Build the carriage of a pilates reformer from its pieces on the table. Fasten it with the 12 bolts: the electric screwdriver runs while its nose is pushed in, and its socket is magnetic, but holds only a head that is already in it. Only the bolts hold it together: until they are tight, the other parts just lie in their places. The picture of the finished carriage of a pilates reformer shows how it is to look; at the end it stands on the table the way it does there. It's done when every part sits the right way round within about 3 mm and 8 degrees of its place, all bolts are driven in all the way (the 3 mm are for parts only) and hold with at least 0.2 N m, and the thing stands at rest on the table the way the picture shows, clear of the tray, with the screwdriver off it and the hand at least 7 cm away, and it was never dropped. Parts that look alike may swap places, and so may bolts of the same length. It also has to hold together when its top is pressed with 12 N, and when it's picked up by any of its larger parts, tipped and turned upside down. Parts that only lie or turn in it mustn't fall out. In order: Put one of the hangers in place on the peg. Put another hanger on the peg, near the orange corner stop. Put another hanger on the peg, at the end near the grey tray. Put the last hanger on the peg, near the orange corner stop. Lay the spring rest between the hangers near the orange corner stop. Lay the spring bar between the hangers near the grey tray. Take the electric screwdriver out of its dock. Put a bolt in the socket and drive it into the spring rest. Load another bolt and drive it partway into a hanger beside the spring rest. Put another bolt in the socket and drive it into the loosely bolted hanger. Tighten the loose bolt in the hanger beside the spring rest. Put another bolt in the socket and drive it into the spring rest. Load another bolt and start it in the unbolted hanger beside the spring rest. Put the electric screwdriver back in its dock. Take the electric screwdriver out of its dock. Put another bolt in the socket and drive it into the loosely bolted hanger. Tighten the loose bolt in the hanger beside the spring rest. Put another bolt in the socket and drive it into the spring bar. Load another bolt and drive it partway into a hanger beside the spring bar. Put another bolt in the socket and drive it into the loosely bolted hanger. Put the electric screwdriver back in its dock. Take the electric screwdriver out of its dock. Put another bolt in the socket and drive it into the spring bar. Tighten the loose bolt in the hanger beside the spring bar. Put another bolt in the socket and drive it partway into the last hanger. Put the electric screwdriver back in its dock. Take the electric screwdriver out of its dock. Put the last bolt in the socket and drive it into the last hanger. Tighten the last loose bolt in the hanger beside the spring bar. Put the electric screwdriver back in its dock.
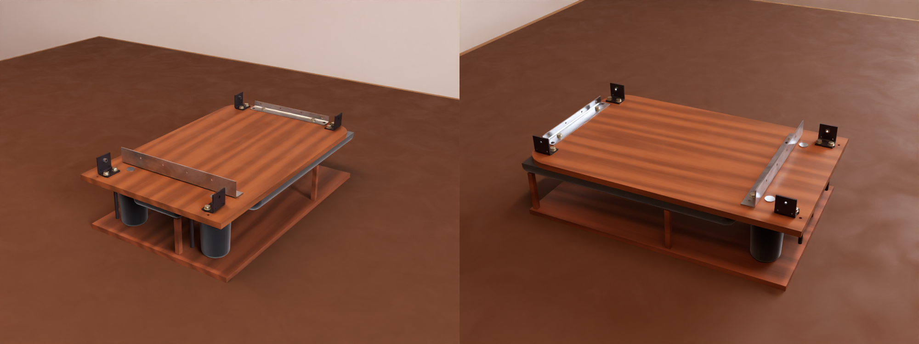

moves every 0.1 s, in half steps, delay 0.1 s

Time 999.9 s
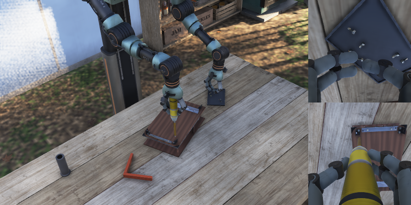C539 R500752541501600502413500549024t500478645i512520646m488519646e446687599 L555808645483598493559504420006t500512629i512489631m488489630e519708699

hold
hold
hold
hold
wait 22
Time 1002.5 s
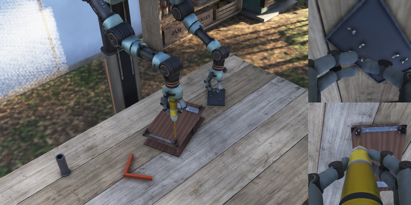C539 R500752541501600502413500549024t500478645i512520646m488519646e446687599 L555808645483598493559504420006t500512629i512489631m488489630e519708699

hold
hold
Ri500478491
hold
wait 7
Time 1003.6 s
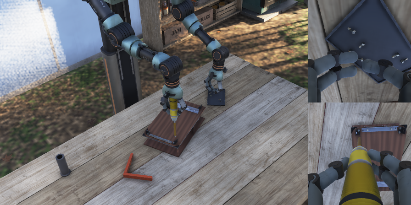C539 R500752541501600502413500549024t500478645i512520646m488519646e446687599 L555808645483598493559504420006t500512629i512489631m488489630e519708699

hold
hold
hold
hold
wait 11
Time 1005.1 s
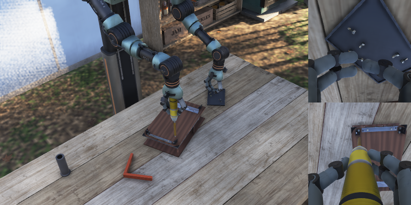C539 R500752541501600502413500549024t500478645i512520646m488519646e446687599 L555808645483598493559504420006t500512629i512489631m488489630e519708699

hold
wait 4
R497496501i500479492
R497504497
R497510492
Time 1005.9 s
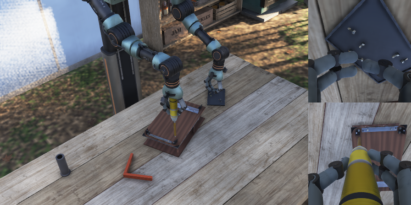C539 R500753541501600502413500549024t500478645i512520646m488519646e446687599 L555808645483598493559504420006t500512629i512489631m488489630e519708699

R496512494
R496512498
R497510501
R498506504
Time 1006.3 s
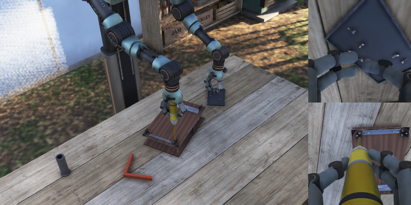C539 R500756539501600502413500549024t500478645i512520646m488519646e446685597 L555808645483598493559504420006t500512629i512489631m488489630e519708699

R498502504
hold
hold
hold
hold
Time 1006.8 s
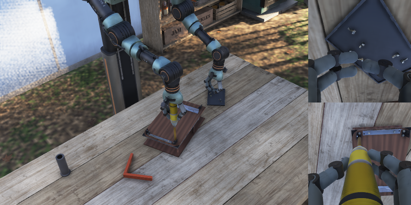C539 R500757539501600502413500549024t500478645i512520646m488519646e446685597 L555808645483598493559504420006t500512629i512489631m488489630e519708699

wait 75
R497496503
hold
hold
R497498501
hold
R498498504
R498498504
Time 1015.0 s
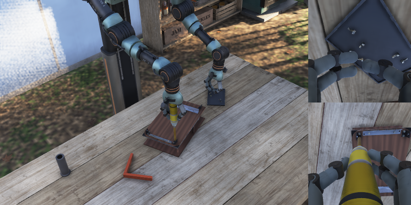C539 R500758539501600502413500549024t500478645i512520646m488519646e447685597 L555808645483598493559504420006t500512629i512489631m488489630e519708699

hold
hold
hold
hold
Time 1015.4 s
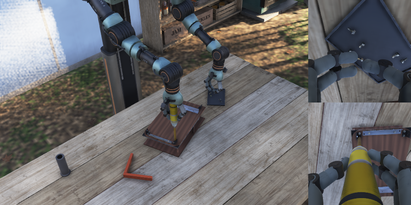C539 R500758539501600502413500549024t500478645i512520646m488519646e447685597 L555808645483598493559504420006t500512629i512489631m488489630e519708699

hold
hold
hold
hold
hold
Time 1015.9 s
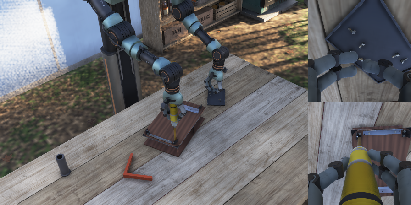C539 R500758539501600502413500549024t500478645i512520646m488519646e447685597 L555808645483598493559504420006t500512629i512489631m488489630e519708699

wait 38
R497494503
R495494502
hold
hold
R497498503
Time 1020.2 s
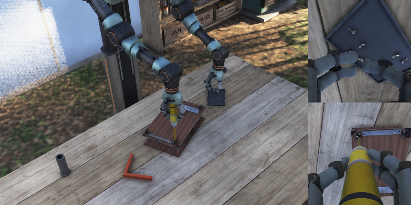C539 R500758539501600502413500549024t500478645i512520646m488519646e446685597 L555808645483598493559504420006t500512629i512489631m488489630e519708699

R497500503
R497500503
R498498504
R498498504
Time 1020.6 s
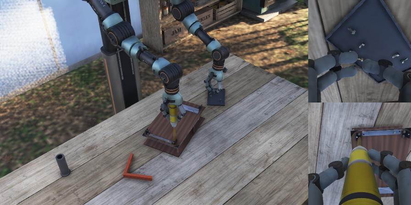C539 R500759540501600502413500549024t500478645i512520646m488519646e446685597 L555808645483598493559504420006t500512629i512489631m488489630e519708699

hold
hold
hold
hold
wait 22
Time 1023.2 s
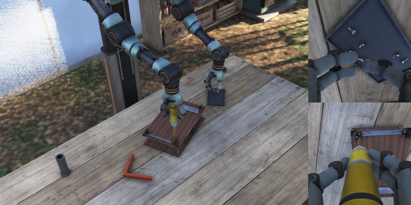C539 R500759540501600502413500549024t500478645i512520646m488519646e446685597 L555808645483598493559504420006t500512629i512489631m488489630e519708699

hold
hold
hold
hold
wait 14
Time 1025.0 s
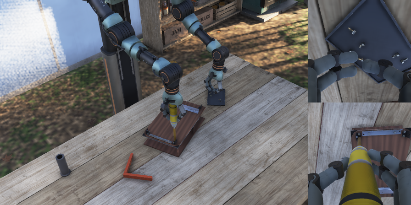C539 R500759540501600502413500549024t500478645i512520646m488519646e446685597 L555808645483598493559504420006t500512629i512489631m488489630e519708699

hold
hold
R497496501
R497492501
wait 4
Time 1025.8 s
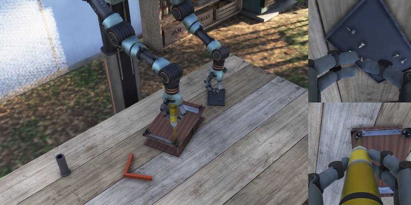C539 R500759539501600502413500549024t500478645i512520646m488519646e446685597 L555808645483598493559504420006t500512629i512489631m488489630e519708699

hold
R497494503
hold
hold
hold
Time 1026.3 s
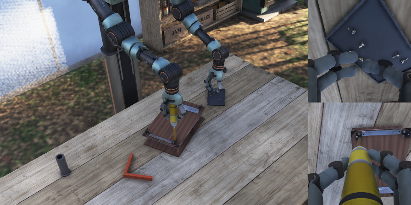C539 R500758539501600502413500549024t500478645i512520646m488519646e446685597 L555808645483598493559504420006t500512629i512489631m488489630e519708699

hold
hold
hold
hold
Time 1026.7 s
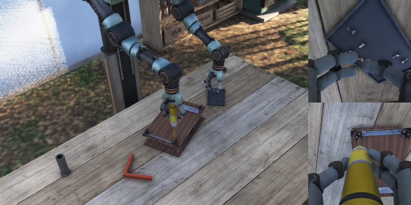C539 R500758539501600502413500549024t500478645i512520646m488519646e446685597 L555808645483598493559504420006t500512629i512489631m488489630e519708699

hold
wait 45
R498494504
hold
R498496504
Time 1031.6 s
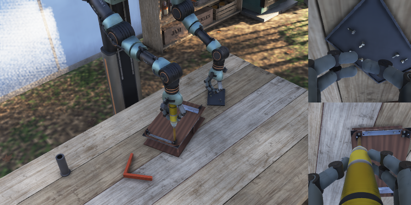C539 R500758540501600502413500549024t500478645i512520646m488519646e446685597 L555808645483598493559504420006t500512629i512489631m488489630e519708699

hold
R497498501
R497498501
R497498503
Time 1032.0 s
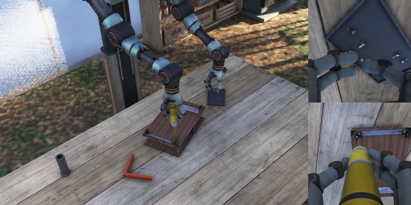C539 R500759540501600502413500549024t500478645i512520646m488519646e446685597 L555808645483598493559504420006t500512629i512489631m488489630e519708699

hold
hold
hold
hold
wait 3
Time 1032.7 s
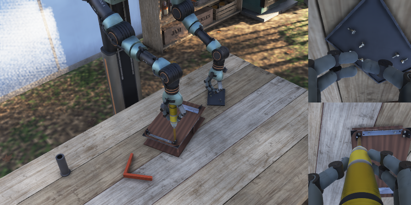C539 R500759540501600502413500549024t500478645i512520646m488519646e446685597 L555808645483598493559504420006t500512629i512489631m488489630e519708699

hold
hold
hold
hold
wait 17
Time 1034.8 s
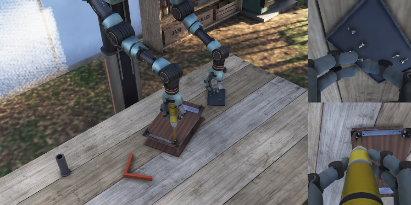C539 R500759540501600502413500549024t500478645i512520646m488519646e446685597 L555808645483598493559504420006t500512629i512489631m488489630e519708699

hold
hold
hold
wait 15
R499498502
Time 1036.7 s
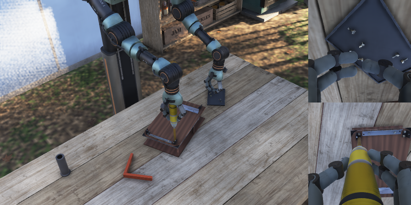C539 R500759540501600502413500549024t500478645i512520646m488519646e446685597 L555808645483598493559504420006t500512629i512489631m488489630e519708699

R499500502
R497502503
R497506503
R497508503
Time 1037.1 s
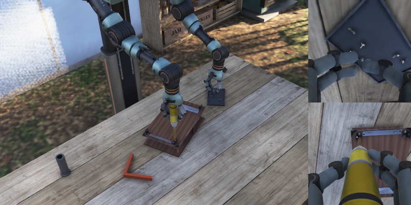C539 R500760540501600502413500549024t500478645i512520646m488519646e447684596 L555808645483598493559504420006t500512629i512489631m488489630e519708699

R497506501
R497506503498500499500
Rt500525488i500480492
R497508503t500513496i500490497m500490497
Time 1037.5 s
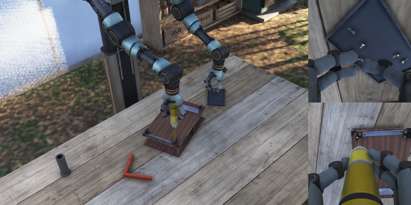C539 R500760540501600501413500549024t500478645i512520646m488519646e447684596 L555808645483598493559504420006t500512629i512489631m488489630e519708699

R497510501t500499500i500500501m500500501
R497512501i500500501m500501500 L498498499
R495512502i500499500m500499500
R495514502t500501500
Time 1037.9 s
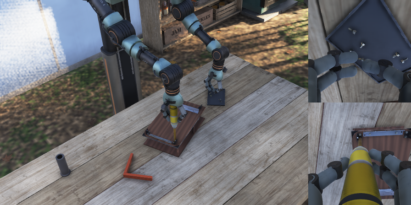C539 R500761539501600501413500549028t500477645i512522647m488521647e447683596 L555808645483598492559504420006t500512629i512489631m488489630e519708699

R494514504
R494516504i500498499
R494518504t500502500m500497499
R494518504i500497499
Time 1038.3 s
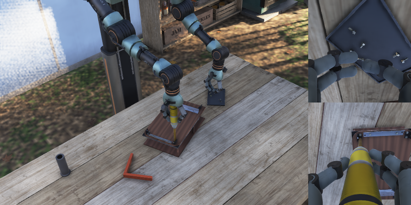C539 R500761539501600501413501549028t500477645i512522647m488521647e447683596 L555808645483598492559504420006t500512629i512489631m488489630e519708699

Rt500500501i500499499m500498499
R494518504t500510497i500491498m500491498
Rt500520492i500484495m500483494
Rt500527487i500478492m500478491
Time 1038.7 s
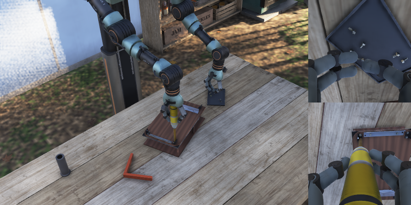C539 R500761539501600501413501549025t500479645i512521646m488520646e448682595 L555808645483598492559504420006t500512629i512489631m488489630e519708699

hold
Rm500478492
hold
hold
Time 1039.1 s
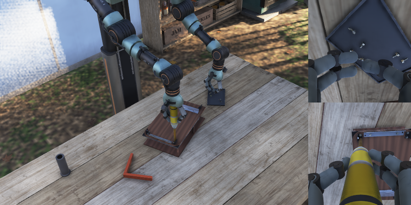C539 R500761539501600501413501549024t500479645i512521646m488520646e448683595 L555808645483598492559504420006t500512629i512489631m488489630e519708699

hold
R494516504
hold
hold
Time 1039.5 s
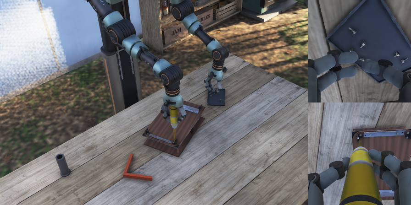C539 R500761539501600501413501549024t500479645i512521646m488520646e448682595 L555808645483598492559504420006t500512629i512489631m488489630e519708699

hold
hold
R494516504
hold
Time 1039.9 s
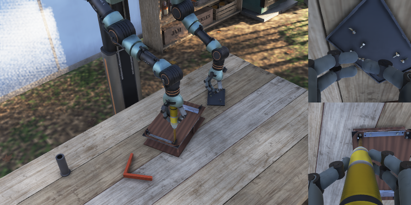C539 R500762539501600501413501549024t500479645i512521646m488520646e448682595 L555808645483598492559504420006t500512629i512489631m488489630e519708699

hold
hold
hold
hold
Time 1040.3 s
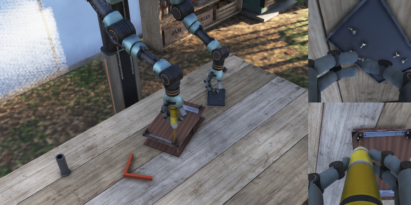C539 R500762539501600501413501549024t500479645i512521646m488520646e448682595 L555808645483598492559504420006t500512629i512489631m488489630e519708699

hold
R494518504
hold
hold
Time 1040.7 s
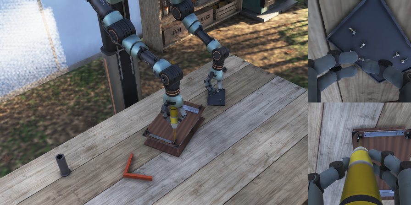C539 R500762539501600501413501549024t500479645i512521646m488520646e448682595 L555808645483598492559504420006t500512629i512489631m488489630e519708699

hold
R493516506
R493512506
R494506504
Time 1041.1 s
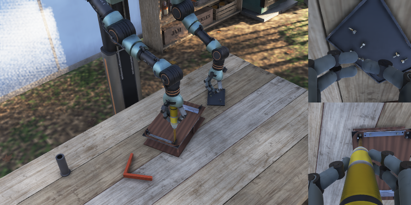C539 R500761539501600501413501549024t500479645i512521646m488520646e448683595 L555808645483598492559504420006t500512629i512489631m488489630e519708699

R494502504
R494498504
R494496504
R494496504
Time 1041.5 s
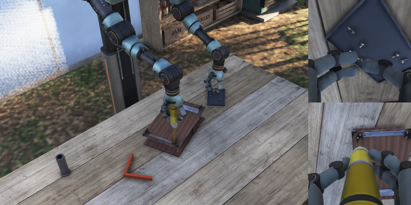C539 R500760539501600501413501549024t500479645i512521646m488520646e447684596 L555808645483598493559504420006t500512629i512489631m488489630e519708699

hold
hold
hold
hold
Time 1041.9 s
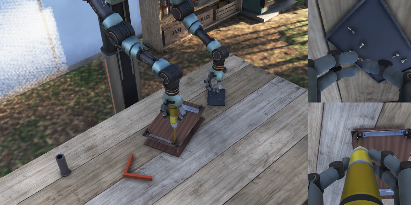C539 R500760539502600501413501549024t500479645i512521646m488520646e446685597 L555808645483598493559504420006t500512629i512489631m488489630e519708699

hold
hold
hold
hold
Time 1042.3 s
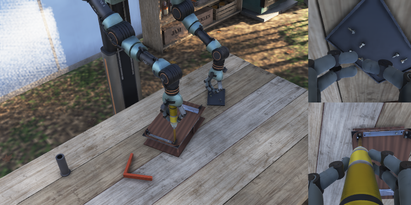C539 R500760539502600501413501549024t500479645i512521646m488520646e446685597 L555808645483598493559504420006t500512629i512489631m488489630e519708699

hold
hold
hold
hold
